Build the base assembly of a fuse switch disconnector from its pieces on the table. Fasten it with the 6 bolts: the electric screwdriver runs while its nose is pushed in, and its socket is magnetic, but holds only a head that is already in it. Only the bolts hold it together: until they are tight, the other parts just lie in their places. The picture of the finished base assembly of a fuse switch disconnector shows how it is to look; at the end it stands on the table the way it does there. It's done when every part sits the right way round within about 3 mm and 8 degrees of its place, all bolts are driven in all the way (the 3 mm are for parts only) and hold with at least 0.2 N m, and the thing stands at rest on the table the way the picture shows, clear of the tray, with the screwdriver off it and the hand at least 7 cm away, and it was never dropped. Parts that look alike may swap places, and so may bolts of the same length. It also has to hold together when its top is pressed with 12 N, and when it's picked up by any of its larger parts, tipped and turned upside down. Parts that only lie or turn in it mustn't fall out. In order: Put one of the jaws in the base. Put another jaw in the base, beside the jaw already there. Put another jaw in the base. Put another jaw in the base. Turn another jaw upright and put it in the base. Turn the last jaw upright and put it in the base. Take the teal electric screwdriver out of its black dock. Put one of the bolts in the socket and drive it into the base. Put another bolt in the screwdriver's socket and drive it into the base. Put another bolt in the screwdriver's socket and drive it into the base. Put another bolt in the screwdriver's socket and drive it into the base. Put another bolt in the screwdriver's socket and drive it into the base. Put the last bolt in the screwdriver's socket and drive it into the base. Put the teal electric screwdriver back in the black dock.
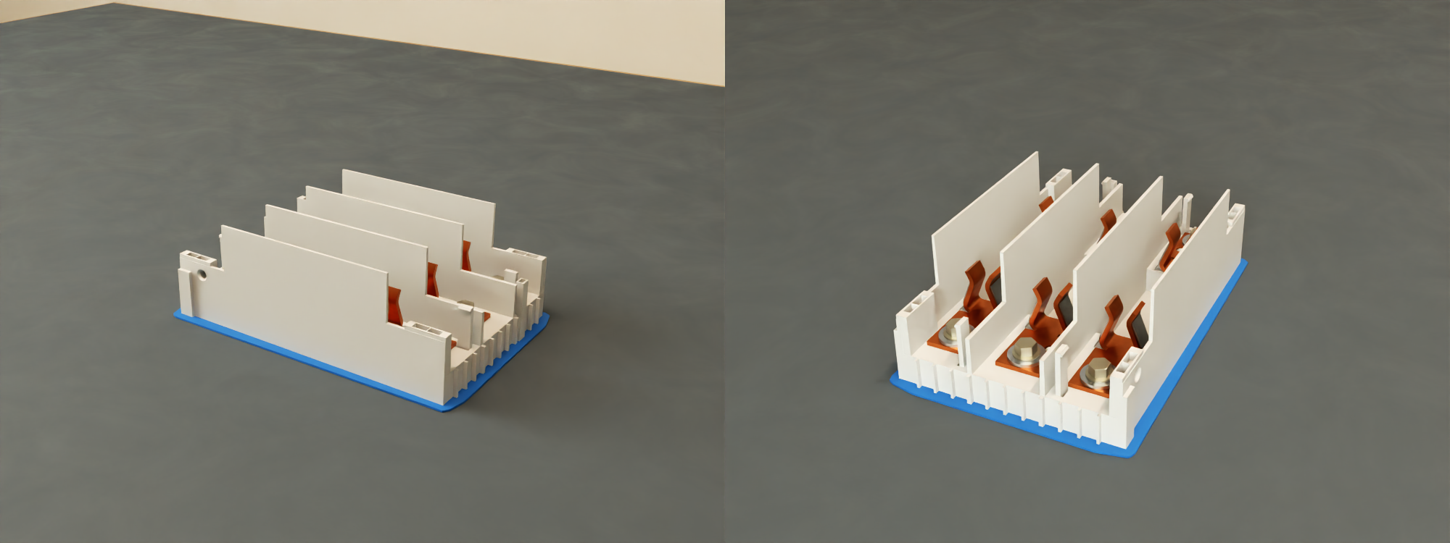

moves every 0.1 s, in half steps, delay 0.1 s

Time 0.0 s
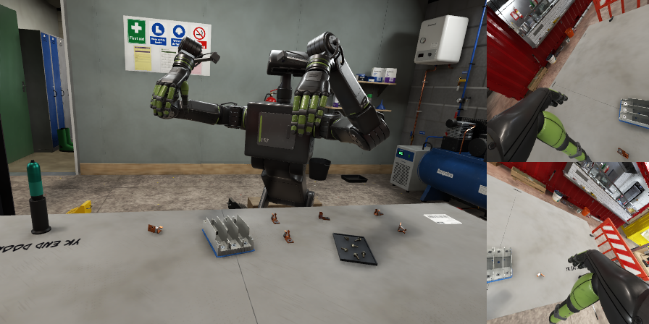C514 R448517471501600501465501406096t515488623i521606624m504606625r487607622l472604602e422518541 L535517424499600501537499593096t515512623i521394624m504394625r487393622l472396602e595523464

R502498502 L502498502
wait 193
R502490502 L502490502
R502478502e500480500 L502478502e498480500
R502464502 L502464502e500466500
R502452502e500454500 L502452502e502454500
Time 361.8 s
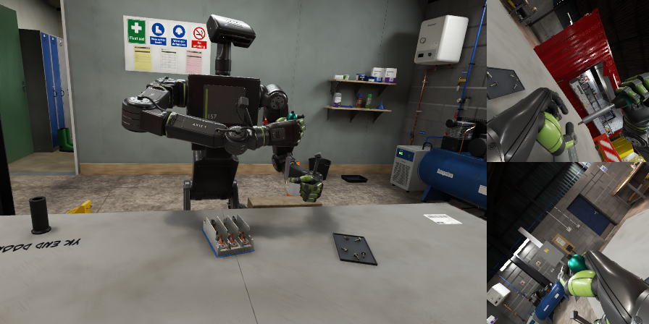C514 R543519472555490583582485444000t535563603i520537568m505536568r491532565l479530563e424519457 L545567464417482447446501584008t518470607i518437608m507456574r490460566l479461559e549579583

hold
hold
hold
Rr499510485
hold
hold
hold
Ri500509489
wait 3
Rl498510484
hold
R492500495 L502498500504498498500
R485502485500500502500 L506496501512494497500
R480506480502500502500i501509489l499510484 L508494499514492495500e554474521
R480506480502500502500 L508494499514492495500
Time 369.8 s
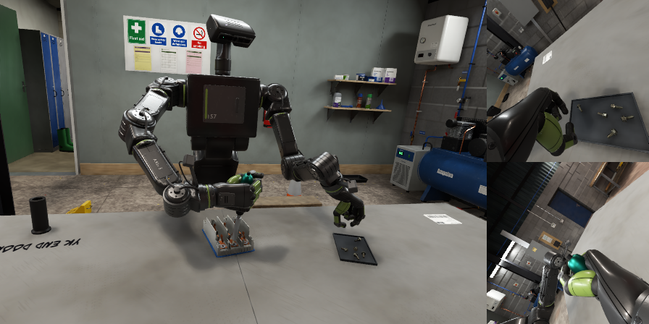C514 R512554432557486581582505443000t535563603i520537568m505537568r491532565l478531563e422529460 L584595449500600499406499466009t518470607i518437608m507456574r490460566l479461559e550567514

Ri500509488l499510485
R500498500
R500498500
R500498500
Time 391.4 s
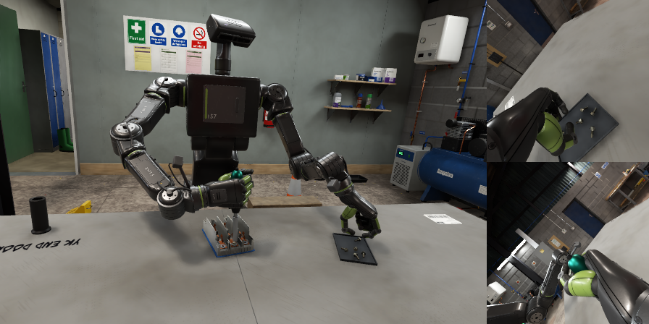C514 R506555439556490582580484443000t535563603i520538568m505537568r491532564l478531562e412539465 L587595434500600499406500534009t518470607i518437608m507456574r490460566l479461559e558566518

Rr499511488
hold
hold
Rl499511487
hold
hold
hold
hold
Ri500508487
hold
hold
Rr499511489
Rm500508487
Ri501508487
hold
hold
Rl499510487
hold
Ri502508487
hold
hold
Rr499511488l500511487
hold
hold
hold
hold
Rl499510487
hold
hold
hold
Ri501508488l499510487
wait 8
Rr498510488
hold
hold
Ri501508487 L498504500
L498512500
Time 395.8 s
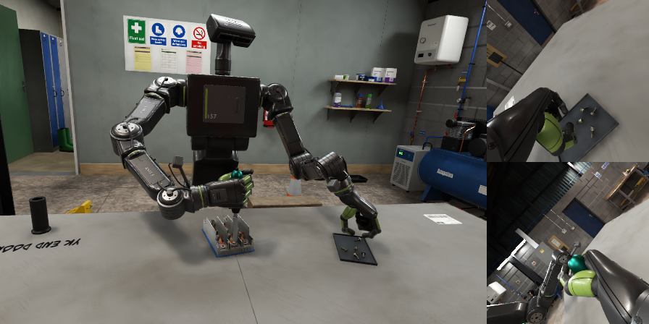C514 R506555439556490582580484443000t535563603i520538568m505537568r490532564l478531562e412539465 L587595434500600499406500534009t518470607i518437608m507456574r490460566l479461559e558566518

L498522502500502502500
L498532502
L500534502498502500500
Rr499511488 L500528502
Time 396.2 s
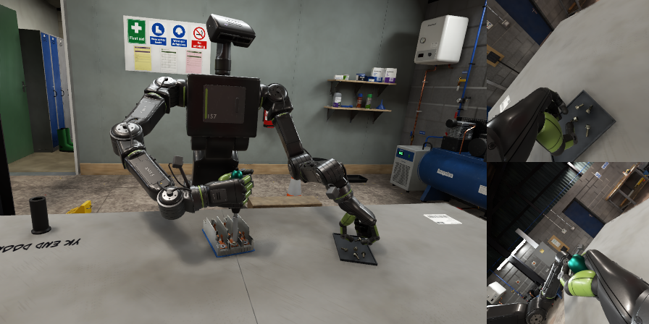C514 R506555439556491582580484443000t535563603i520538568m505537568r490532564l478531562e412539465 L587601434499600499406499534009t518470607i518437608m507456574r490460566l479461559e558567518

L500518502
L500510500
L500504502
hold
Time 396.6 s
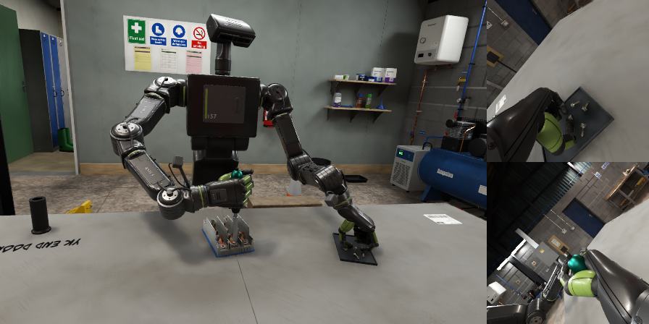C514 R506555439556491582580484443000t535563603i520538568m505537568r491532564l478531562e412539465 L587605434499600499406500535009t518470607i518437608m507456574r490460566l479461559e557568519

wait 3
Rr499511488
hold
Rm501508487 L498498502
L498500502
hold
L500500502
Li500499500
hold
Rm500508487
Le492502495
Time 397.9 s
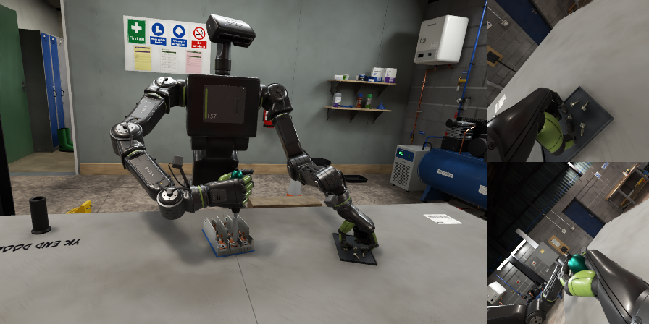C514 R506555439556490582580484443000t535563603i520538568m506537568r491532564l478531562e412540465 L587606434499600499406500535009t518470606i518437607m507456574r490460566l479461559e557568520

Lt500496500i500503501
Lt500498499i500501500
L498500502t500496498i500504498m500500498r500500498l500499498
Lt500494497i501505497m500500497r500500497l501500497
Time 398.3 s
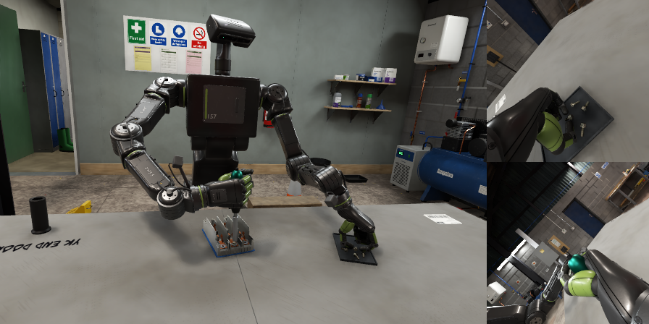C514 R506555439556490582580484443000t535563603i520538568m506537568r491532564l478531562e412540464 L587606434499600499406500535005t518467606i518438607m507456574r490460565l479461559e556569519

L498500502i501505498m500500497l501500497
L500496502m500500497r500500497l501499497
Lt500498500i500502500m500500497r500500497l500500498
Lt500498500i500502500m500500497r500500497l500500498
